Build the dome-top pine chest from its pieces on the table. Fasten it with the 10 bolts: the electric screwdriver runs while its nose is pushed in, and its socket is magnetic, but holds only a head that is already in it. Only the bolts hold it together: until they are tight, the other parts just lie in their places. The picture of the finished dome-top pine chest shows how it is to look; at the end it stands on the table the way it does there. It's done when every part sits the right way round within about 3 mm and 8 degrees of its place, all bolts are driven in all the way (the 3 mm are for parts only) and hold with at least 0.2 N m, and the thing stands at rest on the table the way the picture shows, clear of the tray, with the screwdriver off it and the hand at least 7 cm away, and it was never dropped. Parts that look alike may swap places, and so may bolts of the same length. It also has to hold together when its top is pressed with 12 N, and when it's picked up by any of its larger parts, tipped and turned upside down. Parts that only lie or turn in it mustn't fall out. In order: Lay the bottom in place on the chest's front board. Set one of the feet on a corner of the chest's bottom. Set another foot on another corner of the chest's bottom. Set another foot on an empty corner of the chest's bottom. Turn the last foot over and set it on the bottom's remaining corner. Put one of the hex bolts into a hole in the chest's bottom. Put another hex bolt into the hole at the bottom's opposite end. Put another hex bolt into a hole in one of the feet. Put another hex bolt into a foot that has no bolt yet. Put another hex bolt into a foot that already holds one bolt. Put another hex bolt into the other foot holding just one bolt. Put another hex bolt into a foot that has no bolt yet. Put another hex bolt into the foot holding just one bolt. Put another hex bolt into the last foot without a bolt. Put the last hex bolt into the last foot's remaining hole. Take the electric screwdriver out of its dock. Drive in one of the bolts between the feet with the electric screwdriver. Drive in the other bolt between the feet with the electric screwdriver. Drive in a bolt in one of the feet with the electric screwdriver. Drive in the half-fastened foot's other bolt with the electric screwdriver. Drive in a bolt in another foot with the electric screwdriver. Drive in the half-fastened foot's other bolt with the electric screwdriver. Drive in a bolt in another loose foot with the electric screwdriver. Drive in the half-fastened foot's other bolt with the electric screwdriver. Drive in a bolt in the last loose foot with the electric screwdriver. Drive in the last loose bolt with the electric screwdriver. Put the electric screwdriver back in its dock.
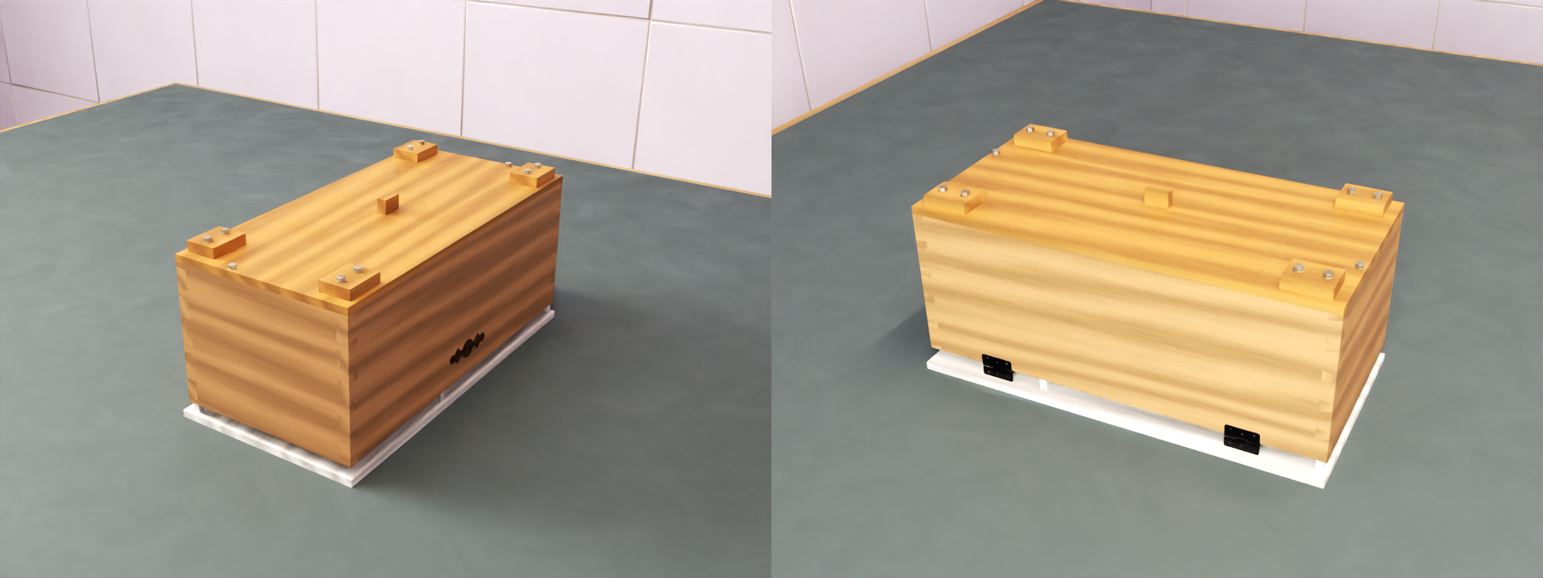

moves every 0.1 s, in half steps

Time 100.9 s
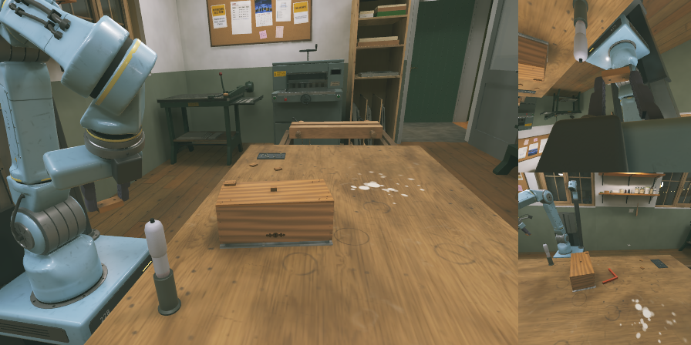C520 R446545349470591530428500431032e399482384

R541506599500522500500
R545506596502522501500
R544502592502522501500
R547502591501522498500
R545500594501522498500
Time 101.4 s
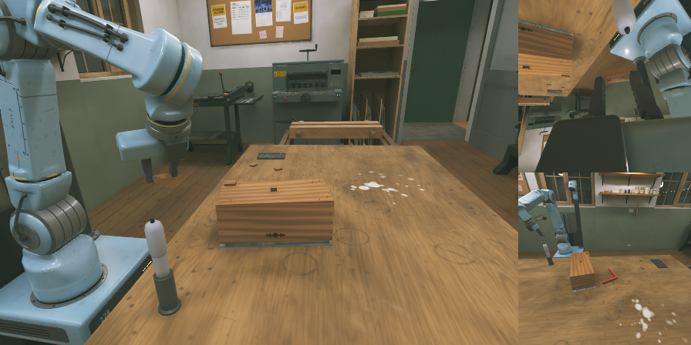C520 R459546378478591536414500449032e397481390

R547498595500522500500
R546498592500522500500
R544508592501522498500
R539524588501526498500
R535544580500528500500
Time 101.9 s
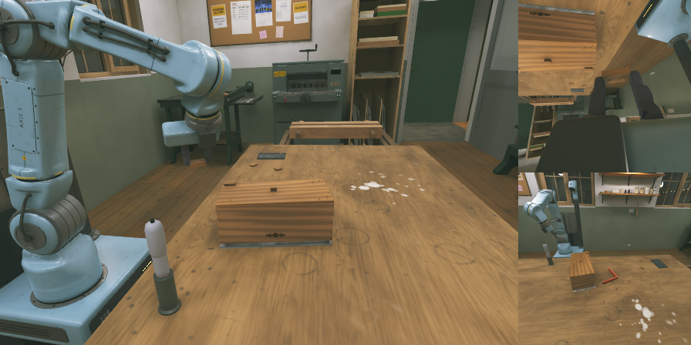C520 R470550403487591540405499470032e398481394

R533560569500530500500
R531570562501530498500
R530574559501530498500
R528574554500528500500
R526570547500526500500
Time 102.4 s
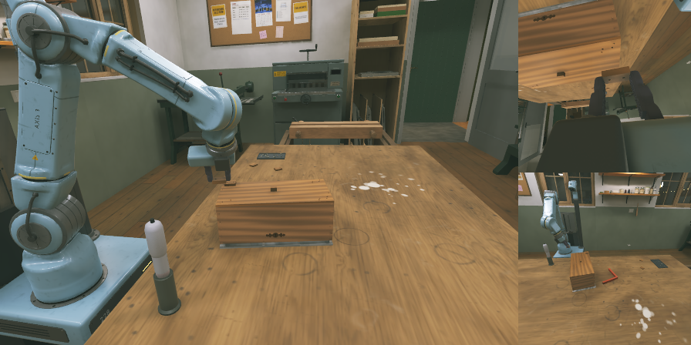C520 R478568419497590543400499496032e406483398

R515556531501516498500
R504542512499508497500
R502524501
R501508498500500500500
hold
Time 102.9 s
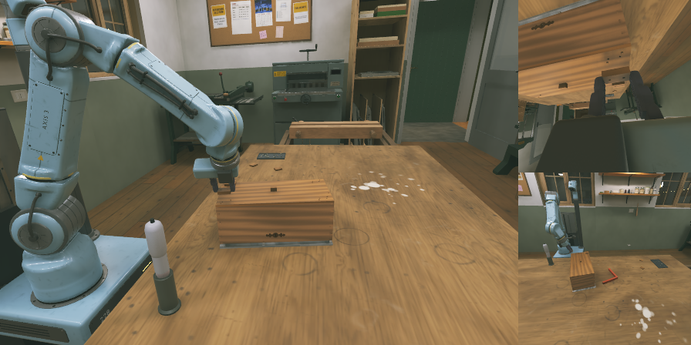C520 R479576422501591542400500502032e410484400

R500500500
hold
hold
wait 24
R499506502
R500518506
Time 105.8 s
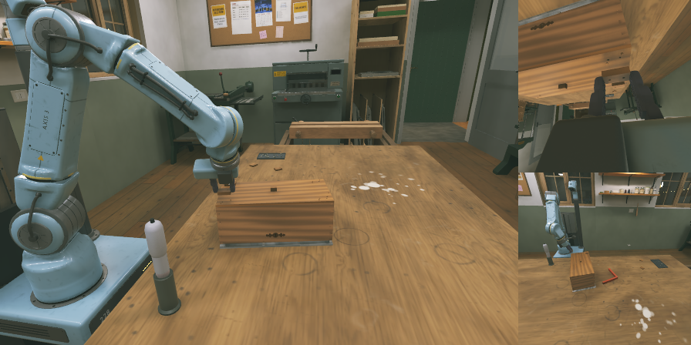C520 R479577423500591543400500502032e411485400

R499528510
R498530512
R497526509
R499518504
R500510500
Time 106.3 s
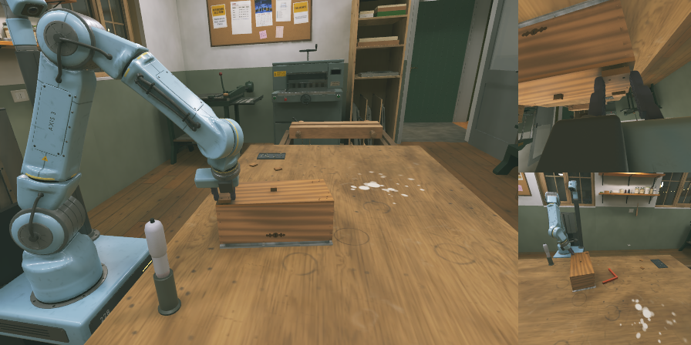C520 R478583425500591542400500502032e414486401

R500508500
R500506500
hold
R500504500
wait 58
R500502500
R500500500500500500515
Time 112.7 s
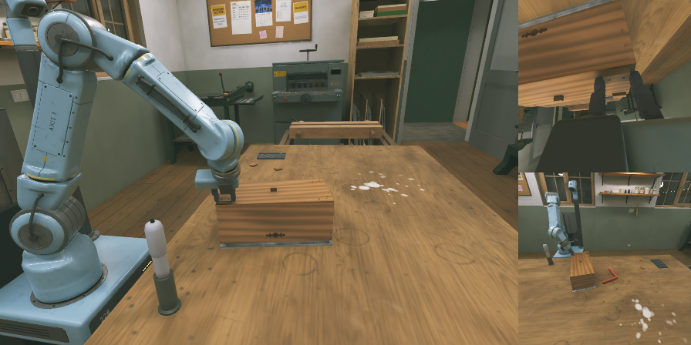C520 R478584425500590543400500502032e415486401

R500498500500500500508
hold
hold
hold
R502500501
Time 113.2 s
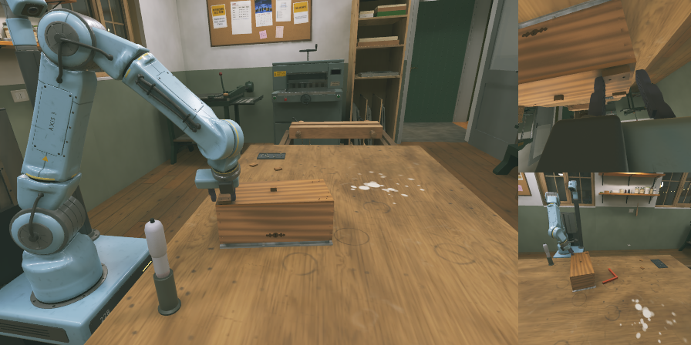C520 R478584425501590543400500502040e415486401

R506498500
R506484502
R500464506500498500500
R498454535500490500500
R501456570500484500500
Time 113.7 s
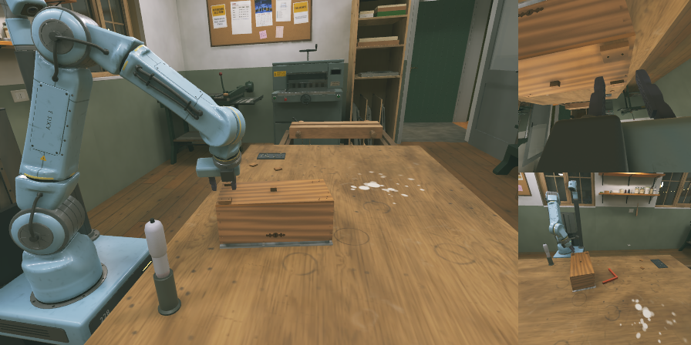C520 R479576430498590543400500497040e412485401

R500468596500480500500
R498478603500478500504
R498486608500478500500
R498492608500480500500
R500498597500482500497
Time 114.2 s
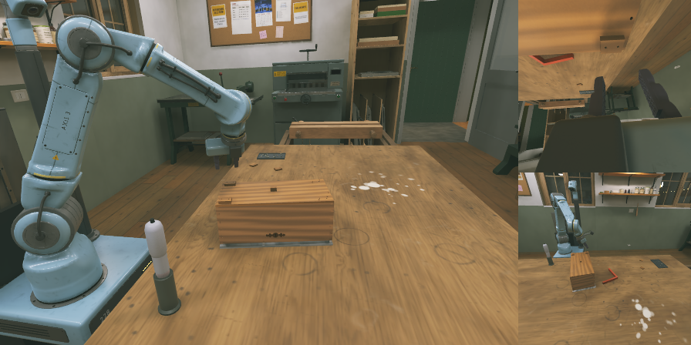C520 R479571458490591541403499478044e415487410

R500502589502482501500
R501504568502486501500
R501502547500492500500
R500500525
hold
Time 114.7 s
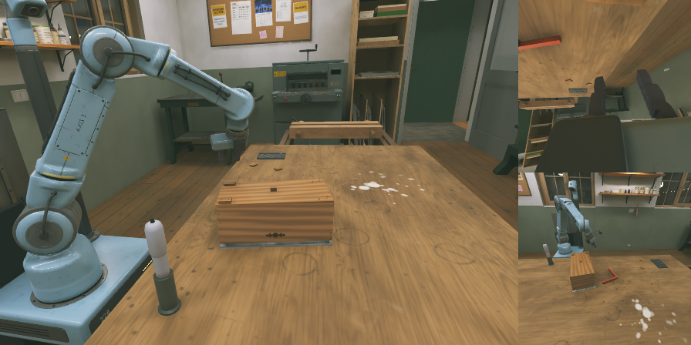C520 R479572472486591540405499469041e420491417

hold
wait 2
B500501500
B500507500
B500517500
R501500503 B500528500
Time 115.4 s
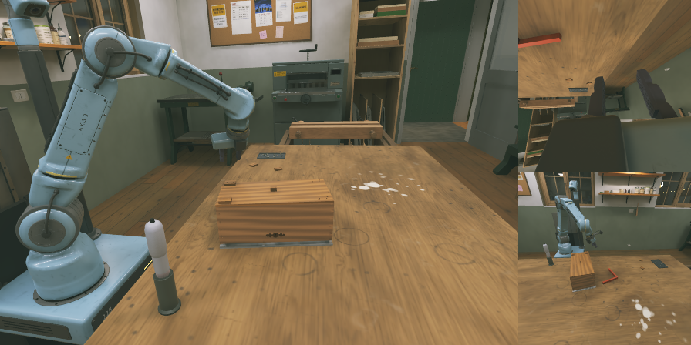C520 R479572475486590540405499469041e421491420

B500538500
B501546500
B501554500
B500559500
B500563499
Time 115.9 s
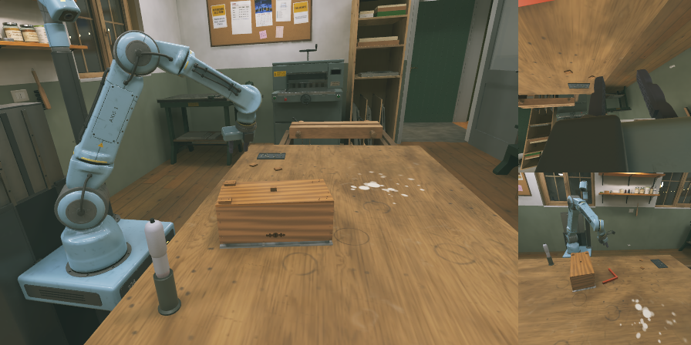C520 R485572501486591540405499469041e426491446

B500564499
B500562500
B500559500
B500554500
B500549500
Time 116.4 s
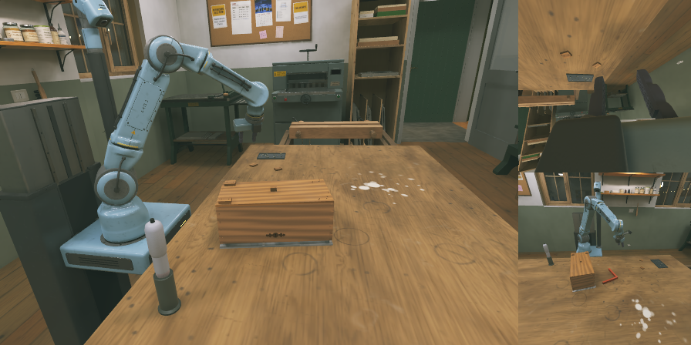C520 R491572534486591540405499469041e433491478

B500540500
B500530500
B500519500
B500509500
hold
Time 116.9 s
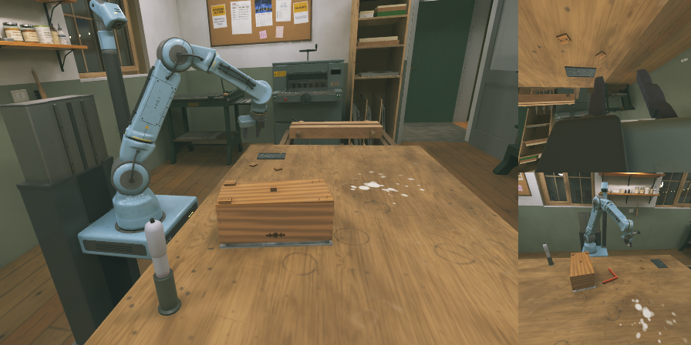C520 R494572548486591540405499469041e436491493

hold
hold
hold
hold
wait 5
R501500504
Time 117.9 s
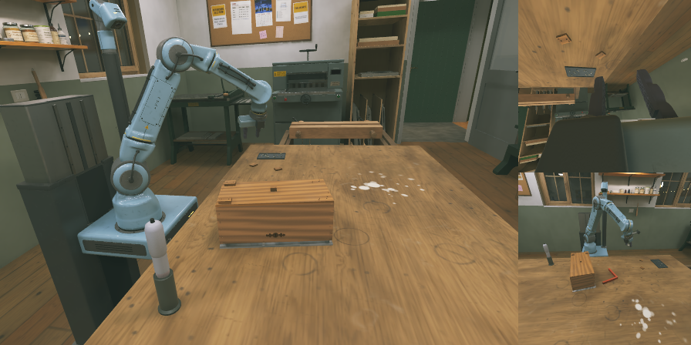C520 R494572548486591540405499469041e436491493

R499500521500496500500
R499504544500492500500
R498514567500486500500
R499526582500480500500
R501544583500476500500
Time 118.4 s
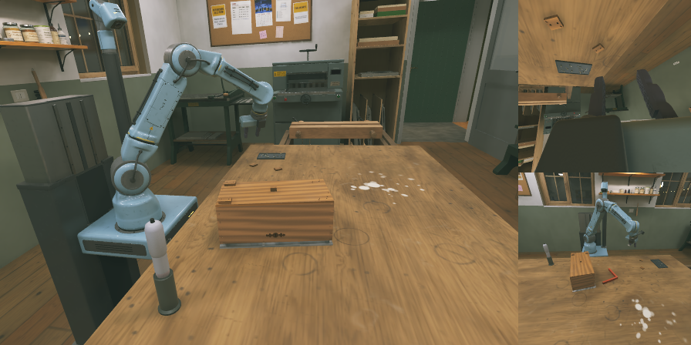C520 R494574562482591538409499460042e441496500

R502560579500474500500
R499566574500474500500
R496566571501474498500
R496566571501474498500
R498566571500476500500
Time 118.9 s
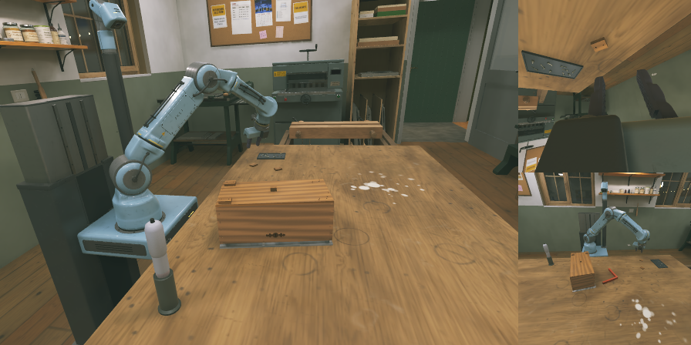C520 R493590580474591533420499440041e453511515

R500564566500478500500
R500564555500480500500
R498554531500488500500
R499538508
R500520500
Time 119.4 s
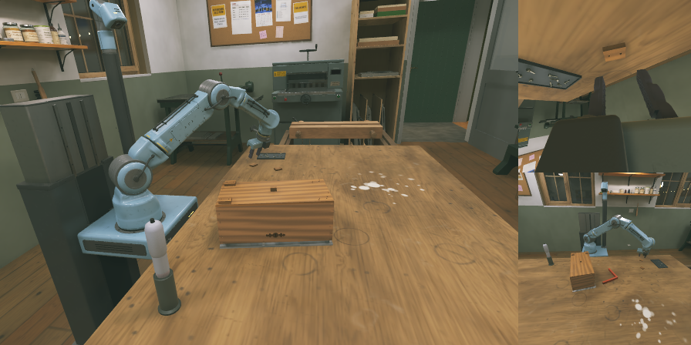C520 R493607594469591528431499427041e459525525

hold
hold
hold
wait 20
R500504500
R494518504500502500500
